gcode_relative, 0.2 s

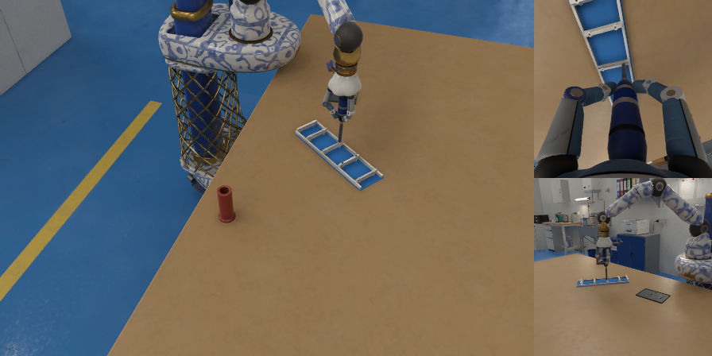R 482 -358 133, 3 0 -100, 98 20 3, 20, tips 0 -18 145, 19 12 145, -12 8 146. Base. Camera 669 -1548 1056, -24 67 -71, 94 33 -1

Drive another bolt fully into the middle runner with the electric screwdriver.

G91 G1 X0.0 Y0.0 Z0.6 A0.0 B0.0 C0.0 S17.9
M100 (index) 0.1 0.7 1.3
